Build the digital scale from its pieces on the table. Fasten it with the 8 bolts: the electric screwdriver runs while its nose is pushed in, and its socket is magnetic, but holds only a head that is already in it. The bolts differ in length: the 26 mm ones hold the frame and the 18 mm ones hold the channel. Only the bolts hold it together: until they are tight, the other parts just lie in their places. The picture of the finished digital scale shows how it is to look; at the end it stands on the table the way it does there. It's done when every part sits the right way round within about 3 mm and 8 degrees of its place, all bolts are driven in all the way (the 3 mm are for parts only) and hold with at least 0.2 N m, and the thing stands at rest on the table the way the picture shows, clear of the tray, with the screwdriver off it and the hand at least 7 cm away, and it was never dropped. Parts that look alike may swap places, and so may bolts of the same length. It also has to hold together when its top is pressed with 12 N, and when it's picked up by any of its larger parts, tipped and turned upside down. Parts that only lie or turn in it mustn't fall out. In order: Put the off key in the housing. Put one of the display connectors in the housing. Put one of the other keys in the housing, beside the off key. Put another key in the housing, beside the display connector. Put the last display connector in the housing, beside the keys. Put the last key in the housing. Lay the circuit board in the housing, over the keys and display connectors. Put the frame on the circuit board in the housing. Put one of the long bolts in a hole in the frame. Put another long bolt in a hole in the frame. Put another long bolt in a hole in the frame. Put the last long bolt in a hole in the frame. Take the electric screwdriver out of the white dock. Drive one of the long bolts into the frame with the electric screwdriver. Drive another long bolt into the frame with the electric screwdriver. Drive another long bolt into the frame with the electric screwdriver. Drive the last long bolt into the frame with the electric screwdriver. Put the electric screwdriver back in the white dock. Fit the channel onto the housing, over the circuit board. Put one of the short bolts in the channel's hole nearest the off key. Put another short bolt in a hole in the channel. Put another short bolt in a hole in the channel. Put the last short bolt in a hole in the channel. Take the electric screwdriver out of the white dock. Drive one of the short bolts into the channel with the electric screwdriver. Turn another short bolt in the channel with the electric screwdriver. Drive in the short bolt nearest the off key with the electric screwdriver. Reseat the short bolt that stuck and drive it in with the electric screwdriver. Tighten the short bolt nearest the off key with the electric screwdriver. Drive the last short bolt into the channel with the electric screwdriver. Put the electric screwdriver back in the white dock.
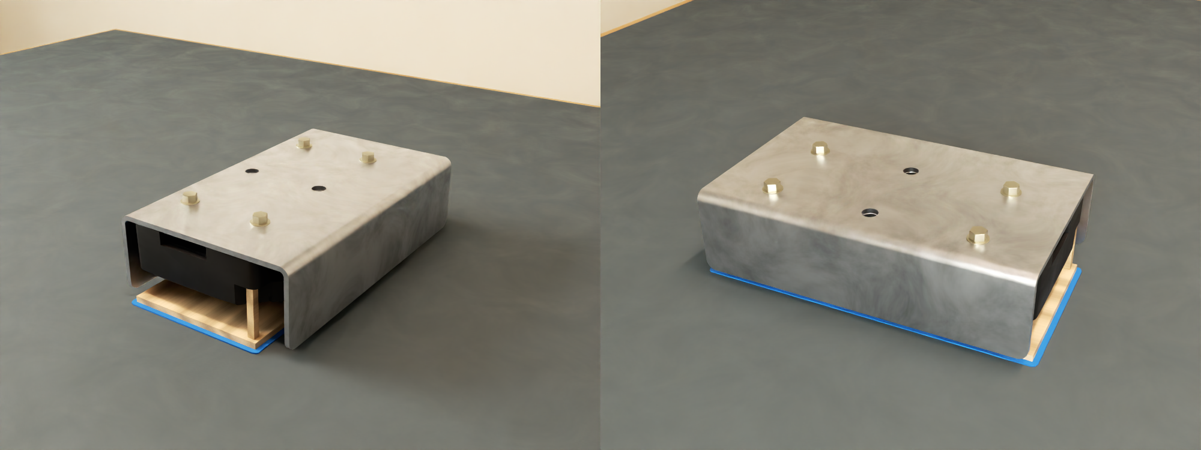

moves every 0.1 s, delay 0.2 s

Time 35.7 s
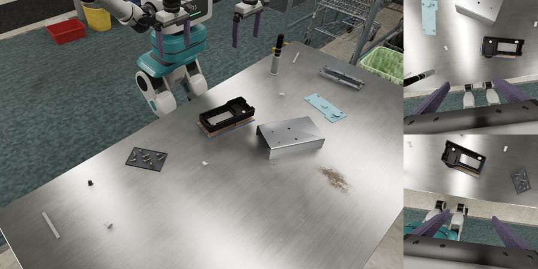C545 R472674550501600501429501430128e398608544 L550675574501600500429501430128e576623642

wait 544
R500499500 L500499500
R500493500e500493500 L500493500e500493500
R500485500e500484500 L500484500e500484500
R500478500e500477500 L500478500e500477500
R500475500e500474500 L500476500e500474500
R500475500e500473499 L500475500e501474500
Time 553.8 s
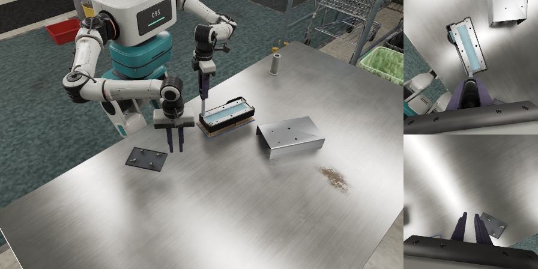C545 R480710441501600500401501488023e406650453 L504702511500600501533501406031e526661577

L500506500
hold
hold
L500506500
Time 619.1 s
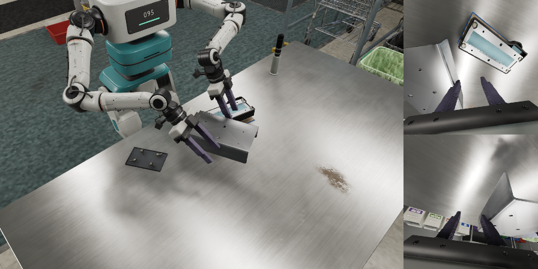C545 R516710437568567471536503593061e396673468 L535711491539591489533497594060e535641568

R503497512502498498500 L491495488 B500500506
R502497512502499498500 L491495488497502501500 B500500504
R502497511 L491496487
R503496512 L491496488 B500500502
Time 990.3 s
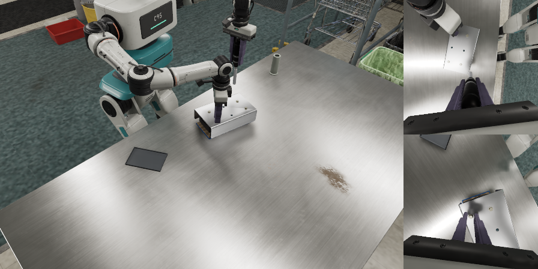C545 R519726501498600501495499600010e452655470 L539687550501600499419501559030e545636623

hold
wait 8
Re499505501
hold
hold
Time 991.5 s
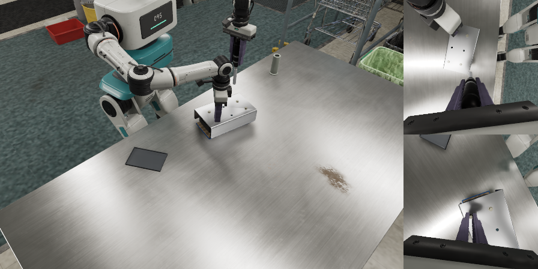C545 R519726501498600501495498600009e451656470 L539687550501600499419501559030e545636623

hold
hold
R500500500500498500500
R500500500500495500500
R500499500500492500500
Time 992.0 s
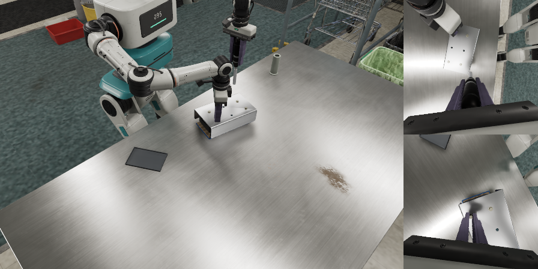C545 R519726501498600502494498600009e451657470 L539687550501600499419501559030e545635623

R500499500500490500500
R500499500500488499500
R500499500500486499500
R500499500500485500500
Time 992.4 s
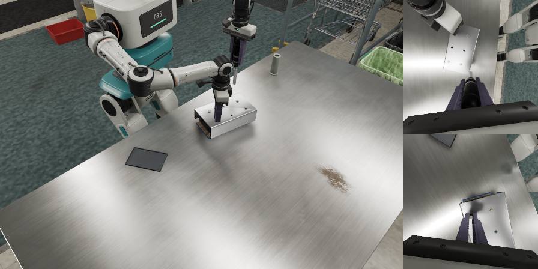C545 R519726501498600502482498598010e451657470 L539687550501600499419501559030e545635623

R500499500500486500500
R500499500500490500500
hold
hold
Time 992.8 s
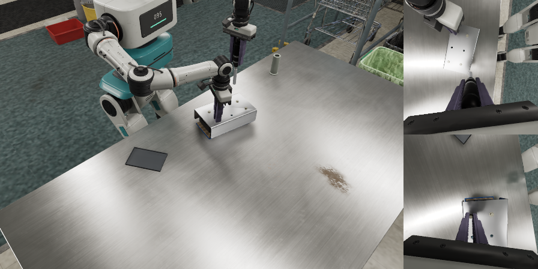C545 R519726501498600502463498593010e452656470 L539687550501600499419501559030e545635623

hold
hold
hold
hold
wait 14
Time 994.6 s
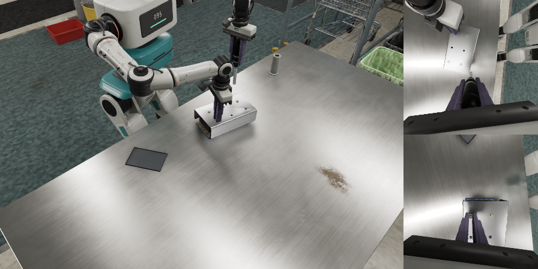C545 R519726501498600502461498592010e452656470 L539687550501600499419501559030e545635623

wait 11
R500500500500502500500
R500500500500508500500
R500500500499514500500
R500500500499516500500
R500501500499515500500
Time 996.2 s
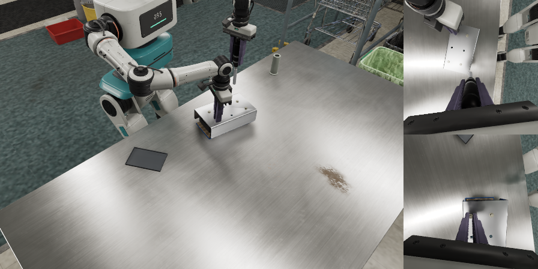C545 R519726501498600502469498595010e451656470 L539687550501600499419501559030e545635623

R499501500500513500500
R499501500500510500500
hold
R499501500500502501500
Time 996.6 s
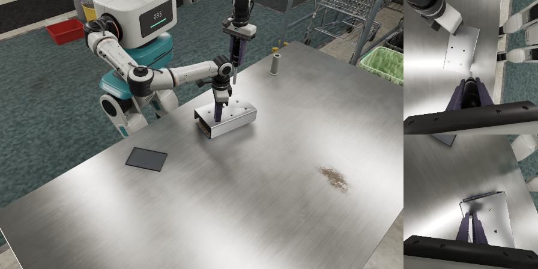C545 R519726501499600502490498599009e451657470 L539687550501600499419501559030e545635623

hold
hold
hold
hold
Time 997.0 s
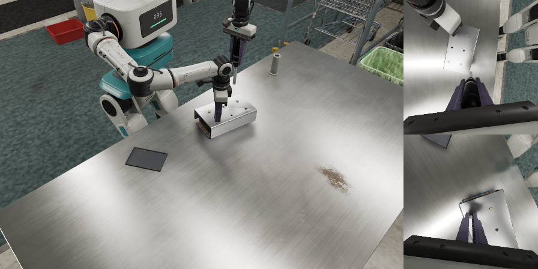C545 R519726501498600502493498600009e451657470 L539687550501600499419501559030e545635623

hold
R499504500
R499507500
R499510500
R499513500
R499516500
R499517500
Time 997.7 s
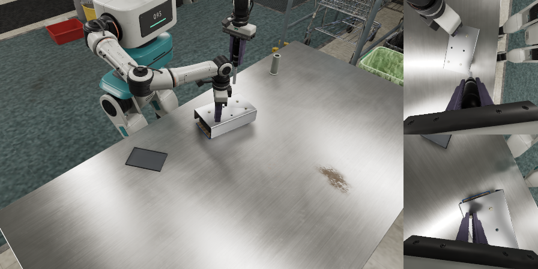C545 R519726501498600502493498600009e451657471 L539687550501600499419501559030e545635623

R499519500
R499520500500499501500
R499521500500497500500
R498521500500494500500
R498521500500491501500
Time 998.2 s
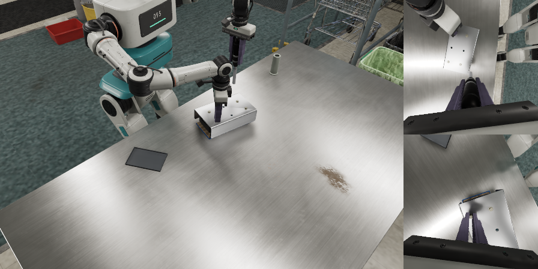C545 R519727501498600501493498600009e451657471 L539686550501600499419502559030e545635623

R498521500500490501500
R498521500500489501500
R498521500500488501500
R498521500501486501500
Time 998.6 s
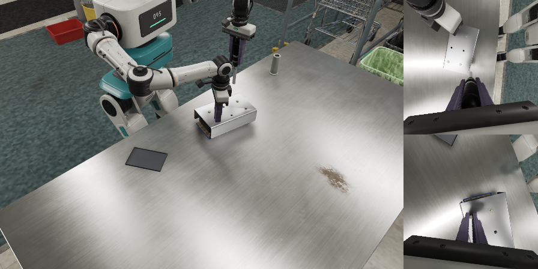C545 R519727501499600501481499598009e452657471 L539687550501600499419502559030e545636623

R498521500501485501500
R498521500501485501500
R498522500500487501500
R499522500500492501500
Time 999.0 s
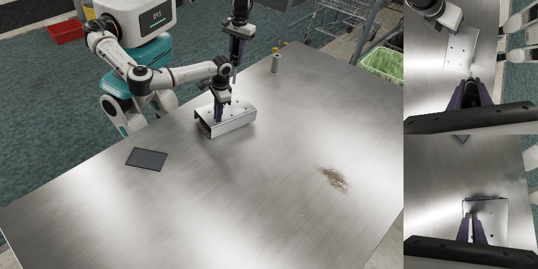C545 R519727501499600501462499593009e451657470 L539686550501600499419502559030e545635623

hold
R499522499501499501500
hold
hold
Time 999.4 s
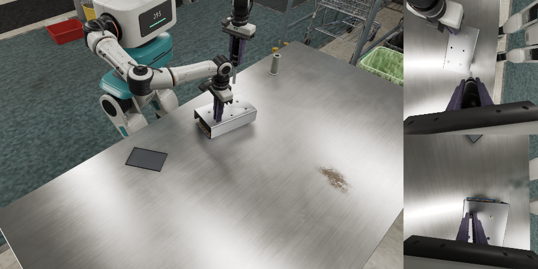C545 R519727502499600501454499589009e452657471 L539686550501600499419502559030e545635623

hold
hold
hold
hold
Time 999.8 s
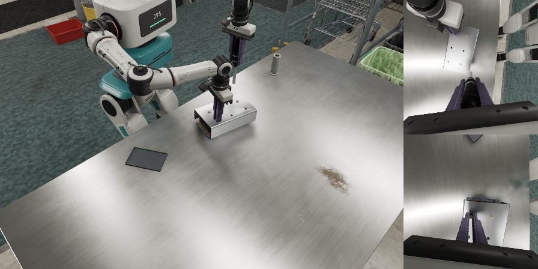C545 R519727502499600501453499588009e452657471 L539686550501600499419502559030e545635623

hold
hold
hold
hold
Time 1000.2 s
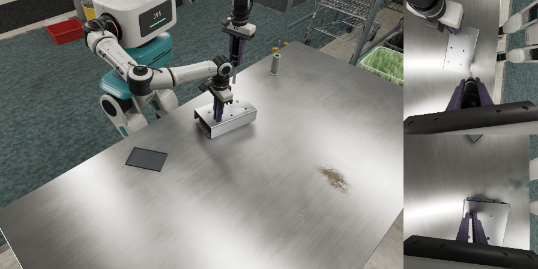C545 R519727502499600501453499588009e452657471 L539686550501600499419502559030e545635623

hold
hold
hold
hold
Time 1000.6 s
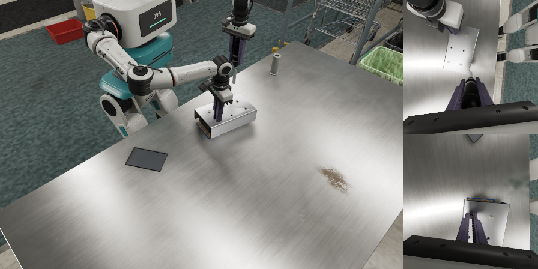C545 R519727502499600501453499588009e452657471 L539686550501600499419502559030e545635623

hold
hold
hold
hold
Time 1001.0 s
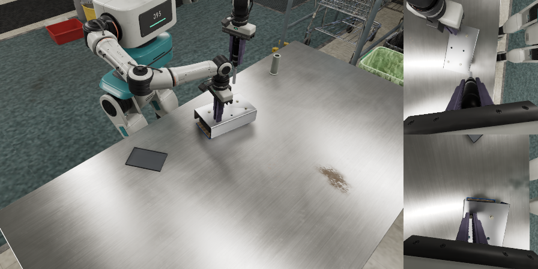C545 R519727502499600501453499588009e452657471 L539686550501600499419502559030e545635623

hold
hold
hold
hold
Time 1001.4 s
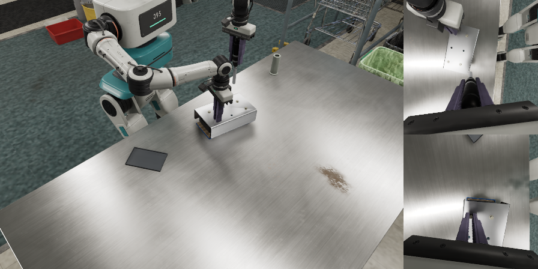C545 R519727502499600501453499588009e452657471 L539686550501600499419502559030e545635623

hold
hold
hold
hold
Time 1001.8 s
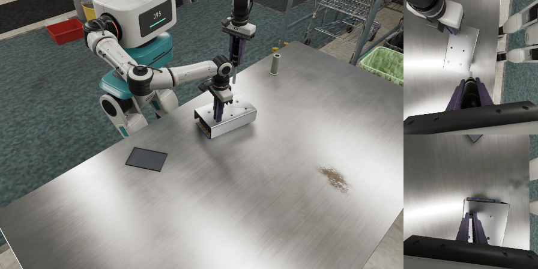C545 R519727502499600501453499588009e452657471 L539686550501600499419502559030e545635623

hold
hold
hold
R499521499501499501500
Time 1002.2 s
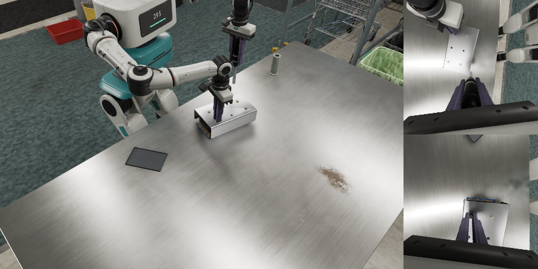C545 R519727502499600501453499588009e452657470 L539686550501600499419502559030e545635623

R499520499501496501500
R499519499501493501500
R499519499500489501500
R499519499500486501500
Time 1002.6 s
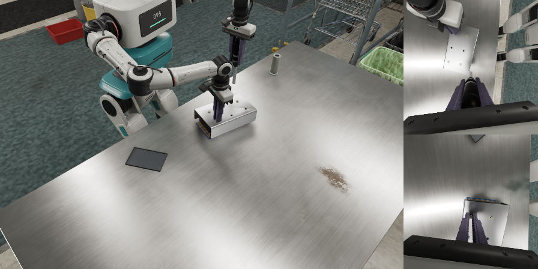C545 R519727502499600501449498586009e451657470 L539686550501600499419502559030e545635623

R499519499501484501500
R498519499501482501500
R498519499501481500500
R498519499500481501500
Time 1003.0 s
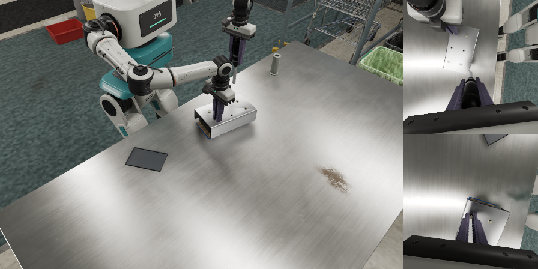C545 R519727501499600502430498571009e452656470 L539686550501600499419502559030e545635623

R498519499500481501500
R498519499501481501500
R498519499501481501500
R498519499501482501500
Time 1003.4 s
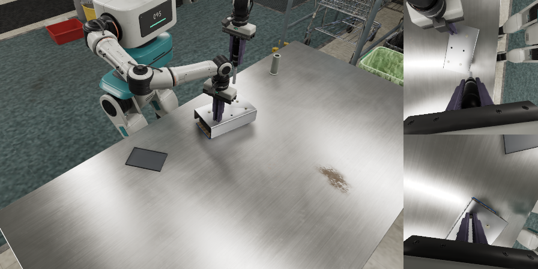C545 R519727501499600502413498549009e452656470 L539686550501600499419502559030e545635623

R498519499500482500500
R498519499500481500500
R498519498501481501500
R498519498501481501500
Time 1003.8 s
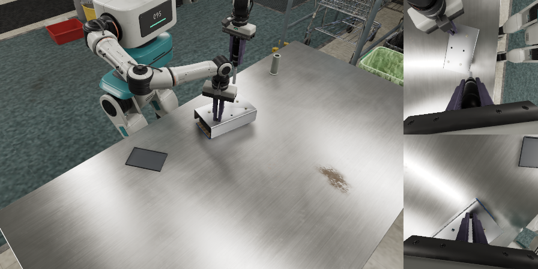C545 R519727501499600502403499523009e451656470 L539686550501600499419502559030e545635623

R498519498500481500500
R498519498500482500500
R498519498500482501500
R498520498500484501500
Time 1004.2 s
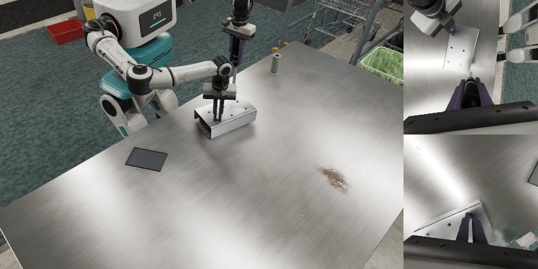C545 R519727501500600503400500495009e451655470 L539686550501600499419502559030e545635623

hold
hold
R498520498500499501500
hold
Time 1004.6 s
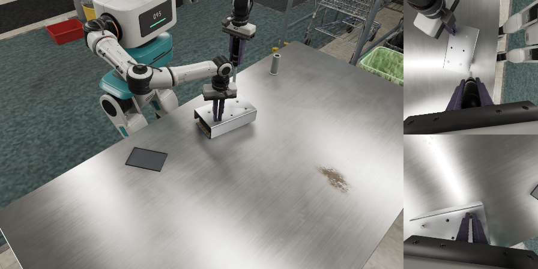C545 R519727501499600503402500482009e451655470 L539686550501600499419502559030e545635623

hold
Re499513501
hold
hold
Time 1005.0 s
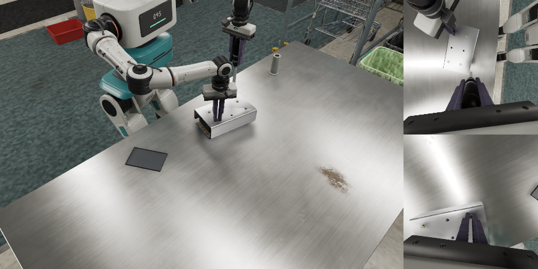C545 R519727501499600503402500481009e451656470 L539686550501600499419502559030e545636623

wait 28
R498519498
R498517498499497501500
R498514498500492501500
R498512498500487501500
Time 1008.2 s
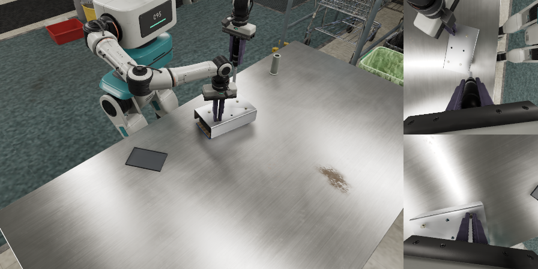C545 R519727501499600503402500480009e451656470 L539686550501600499419502559030e545636623

R498512498500484501500
R498511498500482500500
R498511498500482500500
R498511498500482501500
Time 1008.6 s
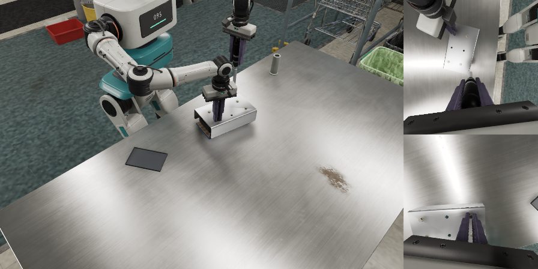C545 R519727501499600503408500461009e451656470 L539686550501600499419501559030e545636623

R498511498500481501500
R498511498499481500500
R498511498499482500500
R498511497500482501500
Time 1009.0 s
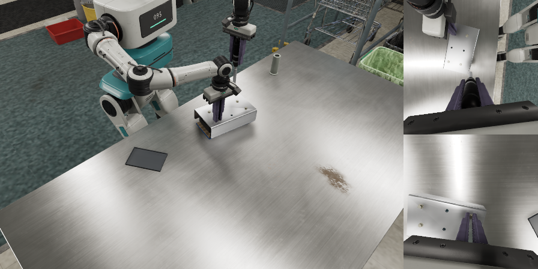C545 R519727501499600504422501437009e451656470 L539686550501600499419501559030e545636623

R498511497500481501500
R498511497500481500500
R498511497500482500500
R499511497500482501500
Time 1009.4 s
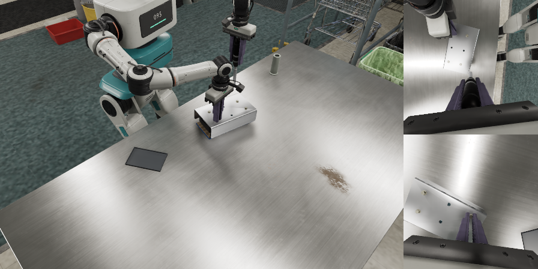C545 R519727501499600504443502418009e451655470 L539686550501600499419501559030e545636623

R499511497499482501500
R499510497499482500500
R498510497500481500500
R499510497500481500500
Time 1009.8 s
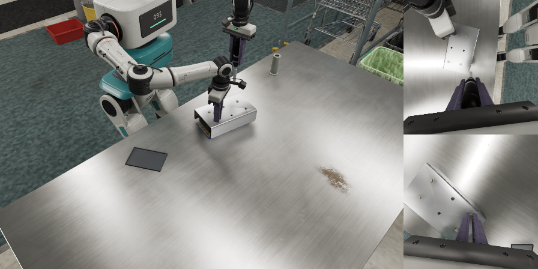C545 R519727501498600504467503406009e451655470 L539686550501600499419501559030e545636623

R499510497499482500500
R499510497499486500500
R499511497499489500500
hold
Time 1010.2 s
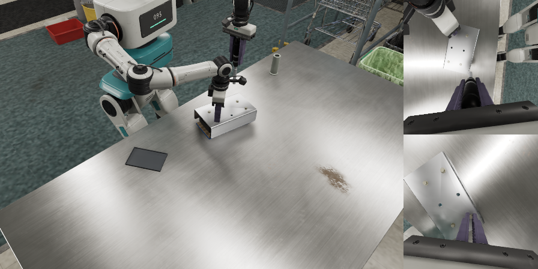C545 R519727501498600504494503400009e451655470 L539686550501600499419501559030e545636623

R499511497499498501500
hold
hold
hold
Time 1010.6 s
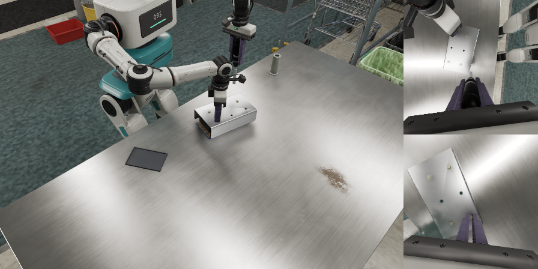C545 R519727501498600503502503400009e452655470 L539686550501600499419501559030e545636623

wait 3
R499510497
R498508497
R498507497
R498505498
R498504498
R499503498
R498502497500500501500
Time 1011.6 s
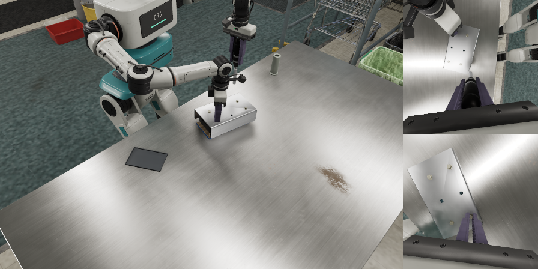C545 R519727501498600503502503400009e451655470 L539687550501600499419501559030e545636623

hold
hold
hold
hold
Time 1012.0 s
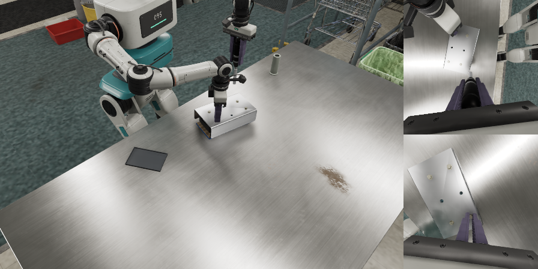C545 R519727501498600504502504400009e451655470 L539687550501600499419501559030e545636623

hold
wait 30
R499501498
hold
R499500497
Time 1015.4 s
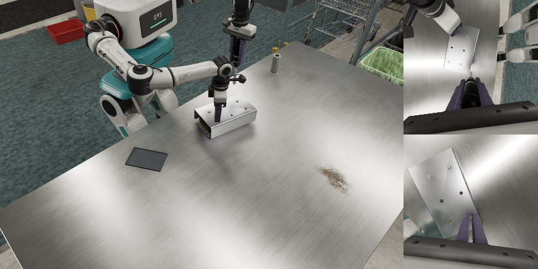C545 R519727501498600504502504400009e451655470 L539687550501600499419501559030e545636623

hold
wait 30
R499500497499500500515
R499500497499500500511
hold
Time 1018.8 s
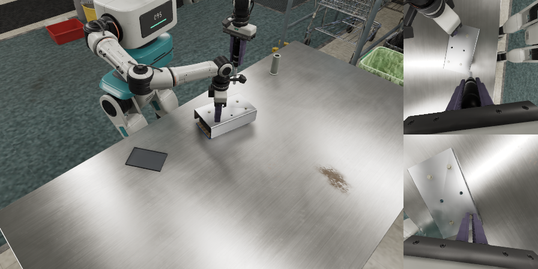C545 R519727501497600504502504400009e451655470 L539687550501600499419501559030e545636623

hold
hold
R500499501
hold
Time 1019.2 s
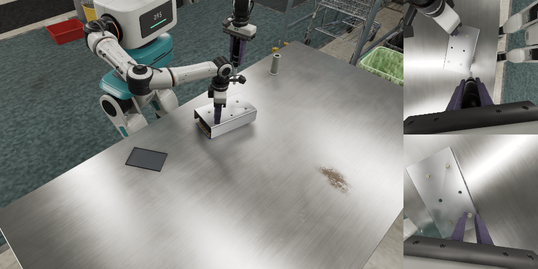C545 R519727500497600503501503400021e451655470 L539687550501600499419501559030e545636623

hold
R500500500500501500500
R500500500500508500500
R500500500500517501500
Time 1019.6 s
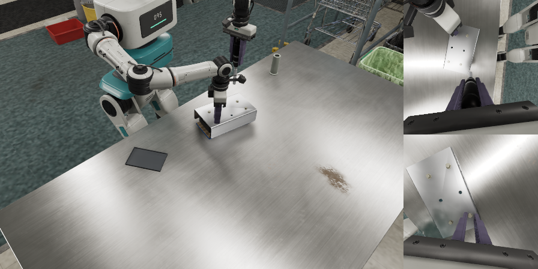C545 R519727500497600503501503400020e451655470 L539687550501600499419501559030e545636623

R500500500499528501500
R500500500499537501500
R500500501499541501500
R500500500499542501500
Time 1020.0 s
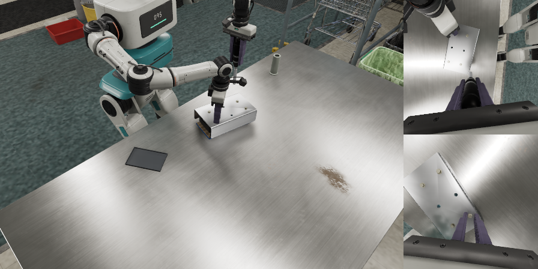C545 R519727500497600503469502405020e451655470 L539687550501600499419501559030e545636623

R500500500499542501500
R499500500499542501500
R499500500500542501500
R500500500500542501500
